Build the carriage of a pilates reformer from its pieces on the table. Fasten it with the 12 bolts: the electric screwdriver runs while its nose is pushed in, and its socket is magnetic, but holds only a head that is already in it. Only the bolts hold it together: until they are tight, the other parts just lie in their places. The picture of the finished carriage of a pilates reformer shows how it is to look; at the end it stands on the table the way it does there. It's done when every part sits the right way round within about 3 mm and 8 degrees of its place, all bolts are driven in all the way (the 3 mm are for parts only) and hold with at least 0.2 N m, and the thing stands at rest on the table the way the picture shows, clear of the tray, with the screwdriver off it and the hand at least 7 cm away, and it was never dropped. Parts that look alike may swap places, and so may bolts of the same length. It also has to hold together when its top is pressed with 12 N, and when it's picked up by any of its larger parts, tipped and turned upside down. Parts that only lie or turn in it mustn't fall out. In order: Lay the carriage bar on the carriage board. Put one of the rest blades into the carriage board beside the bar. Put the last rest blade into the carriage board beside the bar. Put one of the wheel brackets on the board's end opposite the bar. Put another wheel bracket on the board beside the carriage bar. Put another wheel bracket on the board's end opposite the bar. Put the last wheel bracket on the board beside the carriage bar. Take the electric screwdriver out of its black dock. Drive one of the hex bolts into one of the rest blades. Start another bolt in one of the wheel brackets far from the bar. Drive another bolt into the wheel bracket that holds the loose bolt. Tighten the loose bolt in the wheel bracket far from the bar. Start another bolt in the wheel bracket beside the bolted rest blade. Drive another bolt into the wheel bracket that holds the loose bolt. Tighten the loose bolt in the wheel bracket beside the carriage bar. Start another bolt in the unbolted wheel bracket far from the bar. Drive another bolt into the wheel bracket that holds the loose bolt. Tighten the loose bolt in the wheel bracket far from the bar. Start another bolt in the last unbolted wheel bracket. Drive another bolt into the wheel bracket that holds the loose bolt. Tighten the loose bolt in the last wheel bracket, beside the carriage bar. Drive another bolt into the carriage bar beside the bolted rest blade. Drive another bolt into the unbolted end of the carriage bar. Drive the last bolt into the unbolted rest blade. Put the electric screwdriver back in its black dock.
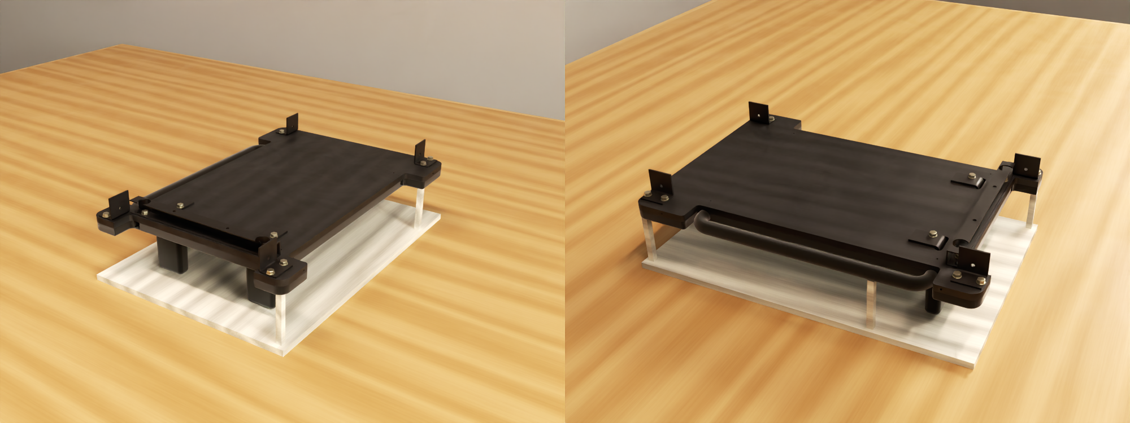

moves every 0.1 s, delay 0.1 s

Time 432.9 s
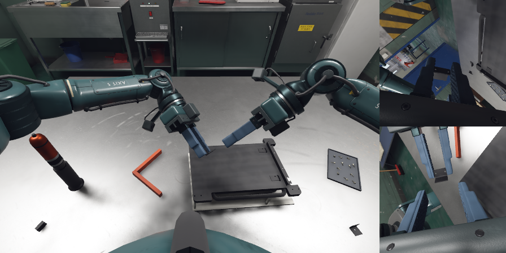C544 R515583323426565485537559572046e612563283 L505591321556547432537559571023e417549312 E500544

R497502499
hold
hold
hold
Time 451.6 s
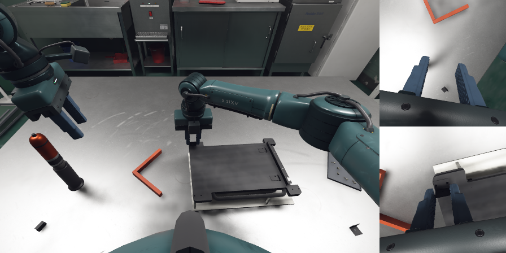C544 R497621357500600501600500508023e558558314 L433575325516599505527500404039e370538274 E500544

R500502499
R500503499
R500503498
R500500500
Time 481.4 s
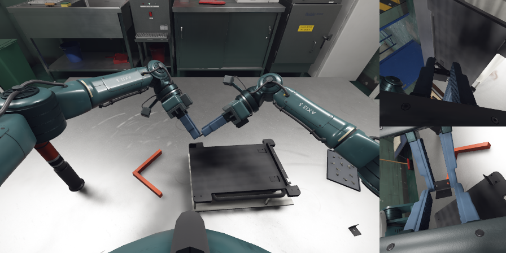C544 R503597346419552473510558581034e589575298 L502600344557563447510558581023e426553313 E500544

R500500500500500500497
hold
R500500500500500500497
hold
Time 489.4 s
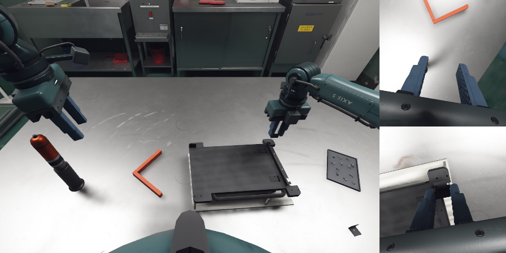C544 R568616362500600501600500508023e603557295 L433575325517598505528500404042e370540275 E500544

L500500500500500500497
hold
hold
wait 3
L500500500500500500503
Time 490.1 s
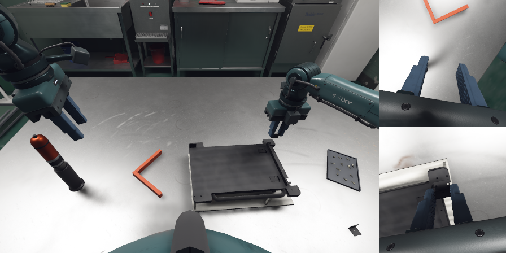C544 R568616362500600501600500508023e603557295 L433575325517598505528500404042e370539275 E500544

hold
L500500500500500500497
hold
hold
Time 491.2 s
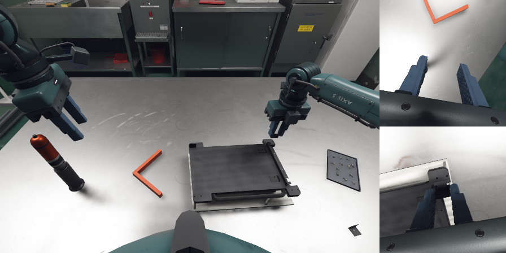C544 R568616362500600501600500508023e603557295 L433575325517598505528500404045e370539275 E500544

L500500500500500500497
hold
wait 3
R500501500 L500500500500500500503
R500503501
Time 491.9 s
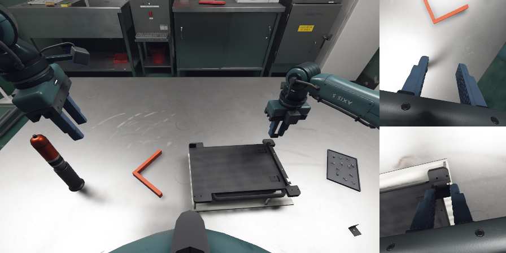C544 R568616362500600501600500508023e603557295 L433575325517598505528500404041e370539275 E500544

R500505501 L500500500500500500497
R500506500
R500506500
R500505500
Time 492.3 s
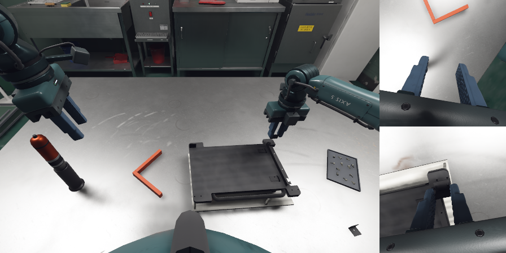C544 R568618362500600501600500508023e602558295 L433575325517598505528500404041e370539275 E500544

R500505501
R500505501
R500506501
R500506500 L500500500500500500503
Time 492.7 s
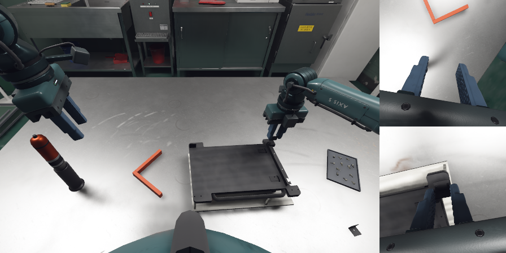C544 R568620362500600501600500508023e602559295 L433575325517598505528500404041e370539275 E500544

R499505500
R500504500 L500500500500500500497
R500504500
R500504499
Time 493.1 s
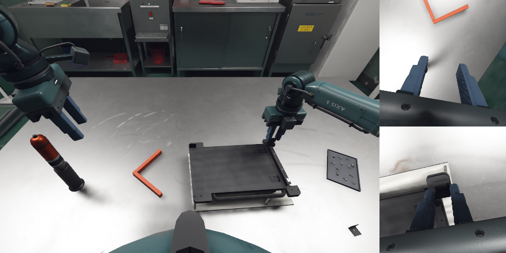C544 R568622363500600501600500508023e602560295 L433575325517598505528500404041e370540275 E500544

R500503499
R500502499
R500502499
R500503499 L500500500500500500503
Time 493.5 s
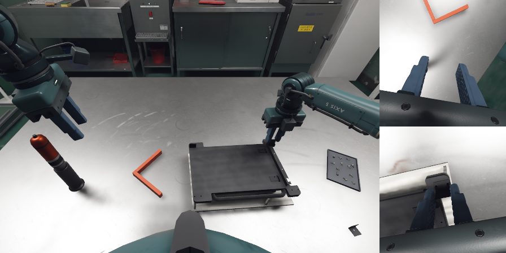C544 R568623362500600501600500508023e602560295 L433575325517598505528500404041e370540275 E500544

R500503499
R500500500 L500500500500500500497
hold
hold
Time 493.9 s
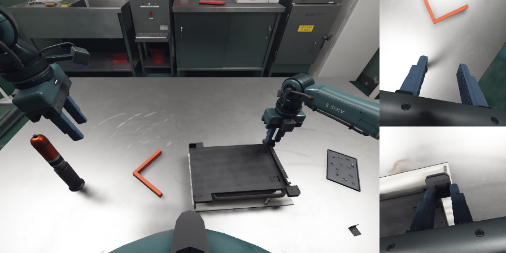C544 R568623362500600501600500508023e602560295 L433575325517598505528500404040e370539275 E500544

hold
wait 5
R500500500500500500507
hold
hold
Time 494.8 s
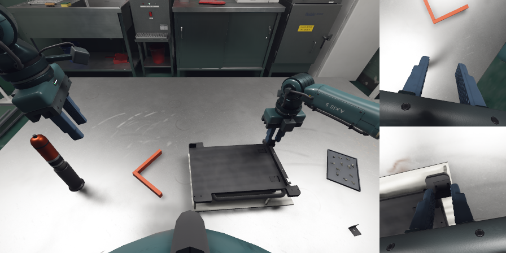C544 R568623362500600501600500508030e602560295 L433575325517598505528500404040e370539275 E500544

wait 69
R500497500
R500490500
R500483500
R500479500
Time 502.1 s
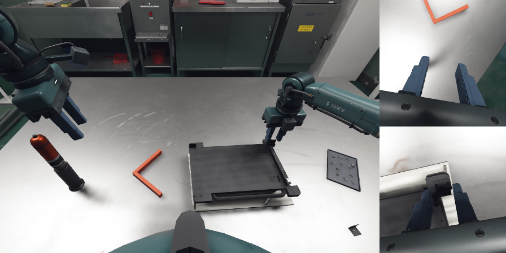C544 R568621362500600501600500508030e602559295 L433575325517598505528500404040e370539275 E500544

R500473500
R501466498
R506469491500499500506
R514484478500498500500
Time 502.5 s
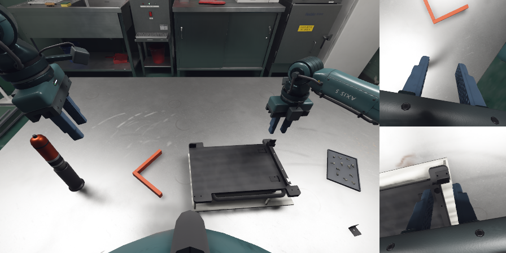C544 R568610362500600501600500508030e604555295 L433575325517598505528500404040e370539275 E500544

R522497468500498500505
R525507463499498500500
R525512461499497500500
R525514460500497500500
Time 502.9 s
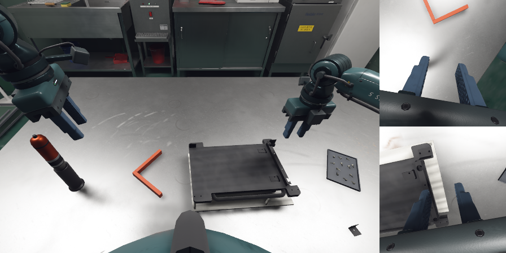C544 R578608348500600501599500512035e617553280 L433575325517598505528500404040e370539275 E500544

R525513460500497500505
R525513460
R525514460499498500503
R525515460499497500500
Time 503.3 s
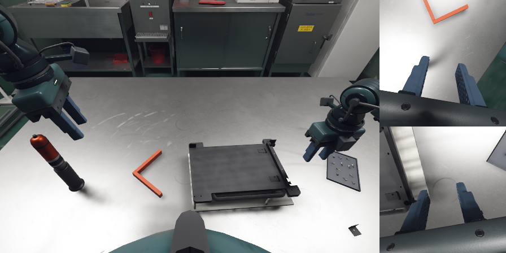C544 R589613330500600501599500516042e626550262 L433575325517598505528500404040e370539275 E500544

R524514461500497500503
R525513460500497500500
R525513460500498500503
R526514459499498500500
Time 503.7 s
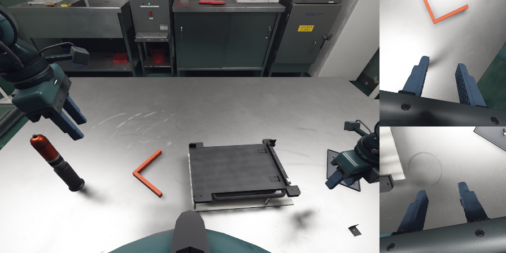C544 R600620313500600501598499520048e630543244 L433575325517598505528500404040e370540275 E500544

R523517464500498500500
R517521475500498500500
R510522486
R505520494
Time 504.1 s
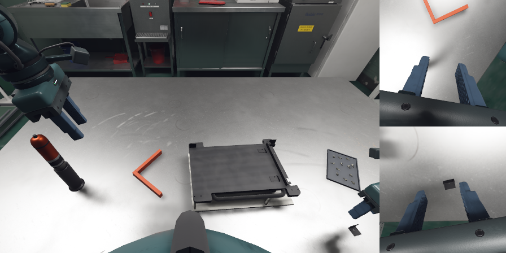C544 R608628300500600501597499523048e630538236 L433575325517598505528500404040e370540275 E500544

R501514499500500500504
R500507500
hold
R500500500500500500497
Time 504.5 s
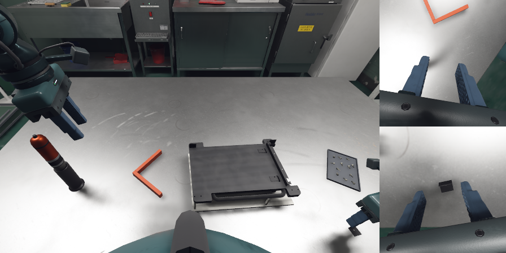C544 R609633299500600501597500523052e630539237 L433575325517598505528500404040e370539275 E500544

hold
hold
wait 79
R500501501500500500497
R501508501
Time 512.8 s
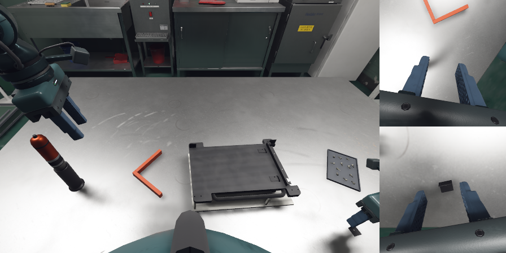C544 R609633299500600501597500523049e630539237 L433575325517598505528500404040e370539275 E500544

R502517502
R502520502500500500497
R501518501500501500500
R501515501500501500497
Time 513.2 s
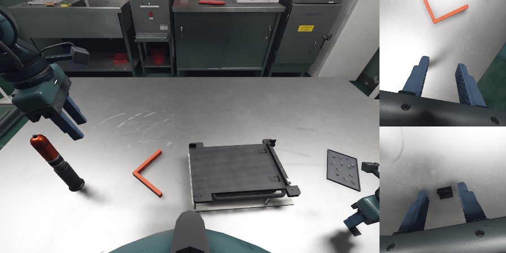C544 R610639300500600501597500523043e630542241 L433575325517598505528500404040e370539275 E500544

R500512500
R500507500500500500497
R500503500
R500500500500500500497
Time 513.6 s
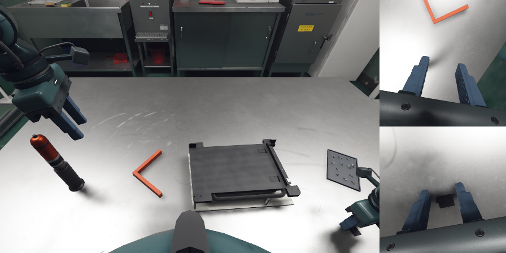C544 R610644300500600501597500522037e630543242 L433575325517598505528500404040e370539275 E500544

hold
hold
R500500501500500500497
hold
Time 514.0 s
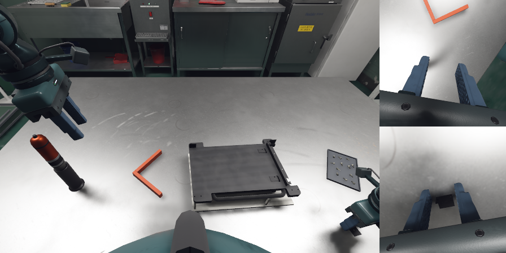C544 R610644300500600500597500522031e630543242 L433575325517598505528500404040e370539275 E500544

R500500500500500500497
hold
R500500500500500500497
hold
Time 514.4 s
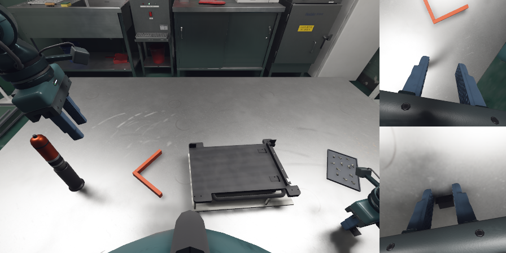C544 R610644300500600500597500522025e630544242 L433575325517598505528500404040e370539275 E500544

R500500500500500500497
hold
R500500500500500500497
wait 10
R500496500
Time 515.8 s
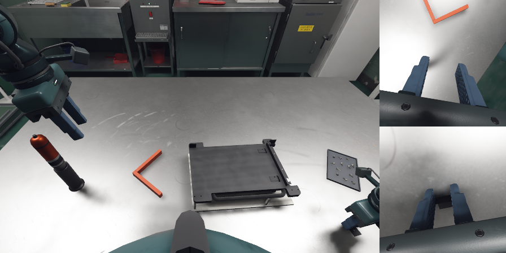C544 R610644300500600500597500522023e630544242 L433575325517598505528500404040e370539275 E500544

R500487500
R498477500500501500500
R493471501500504502500
R482469502498510504500
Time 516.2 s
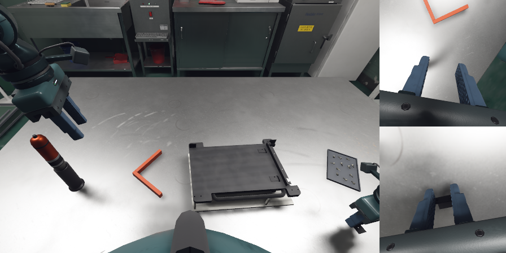C544 R609635300499600501598501520023e630540239 L433575325517598505528500404040e370539275 E500544

R468470504496518507500
R458473506495523509500
R453476506493525510500
R452478505492524510500
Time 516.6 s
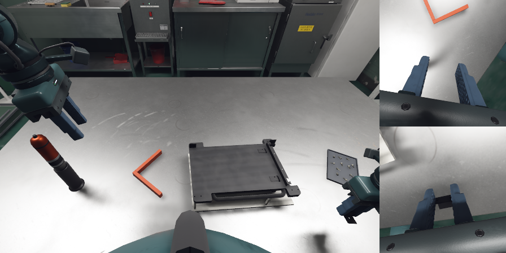C544 R592623302487599496598513488023e630541241 L433575325517598505528500404040e370539275 E500544

R451479506491523509500
R450482506490522507500
R449485505489520506500e496512529
R448488505489519506500
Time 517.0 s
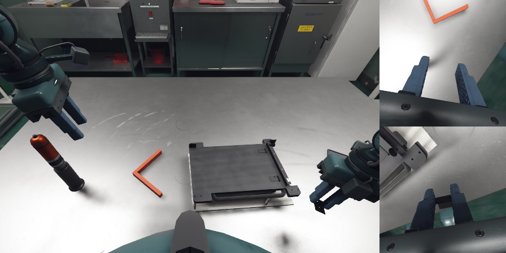C544 R571616304473596488587519455023e629547251 L433576325517598505528500404040e370540275 E500544

R448489506488519506500
R449491506487517505500e488515537 L503503499499501498500
R448490507487516503500 L511506496497502493500
R448490508487516502500 L520511493494503487505
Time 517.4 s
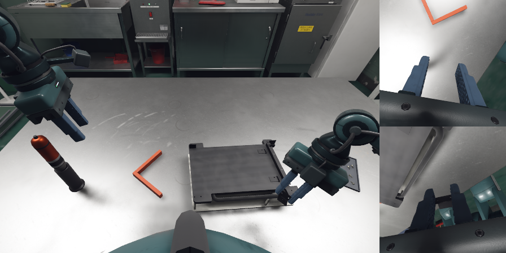C544 R548611306463591479571513431023e623553268 L435577324521598502526497403040e370540274 E500544

R448491507486516501500 L530517489491503480500
R448492506484515499500 L539521486490502474503
R448494506482514498500 L543522485489499471500
R450497506482514496500e465509540 L543521486489496471500
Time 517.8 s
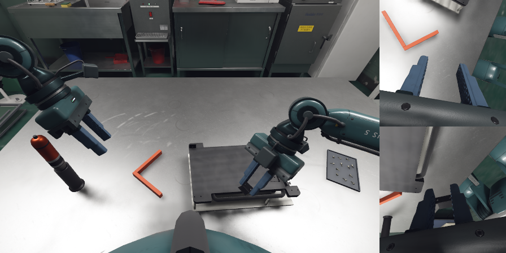C544 R525608308458585467554494416023e611560286 L451585319553584488519475405043e369547273 E500544

R450500505480515495500 L544522486489492472500
R451501504480515494500 L542522487489488475500
R452503503480514494500 L540522489490486479500
R458504504482512495500 L535520492493488485505
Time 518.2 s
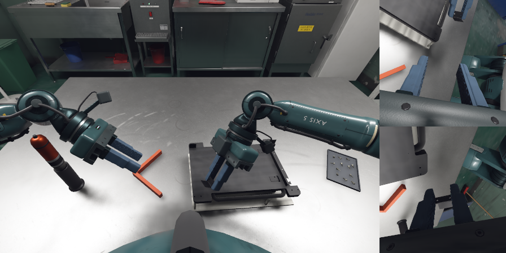C544 R504608310457577452533464413023e593564300 L469595313581557488520454414043e369557270 E500544

R469504503486509496500 L531518494496493492500
R481503502492506497500 L527515496498497496497e509511512
R492501501497503499500 L521511497
L514508498500499500500
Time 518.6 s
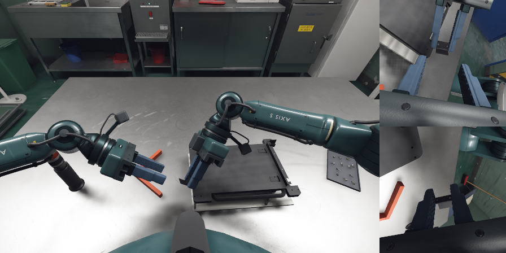C544 R494609310456571446523450416023e585566304 L480600312587549491521448417045e372561272 E500544

L507504499
hold
hold
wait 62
L500500500500500500497
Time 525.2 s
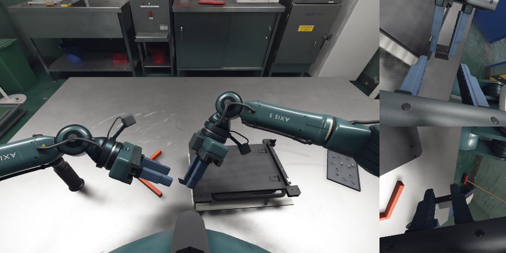C544 R494608310455571446523450416023e584566304 L483602311586550492522449417045e373563275 E500544

L504503500
L510506500500500500497
L512507500
L510506500500500500497
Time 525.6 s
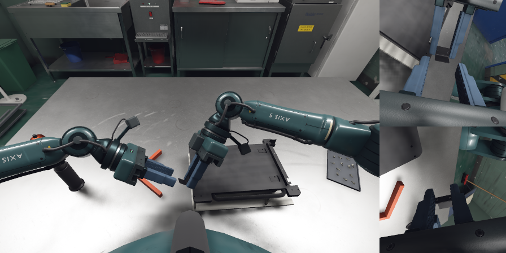C544 R494608310455571446523450416023e584566304 L486604311587550492522449417039e375564277 E500544

L509505499
L509505500501499500497
L507504500
L503502500500500500500
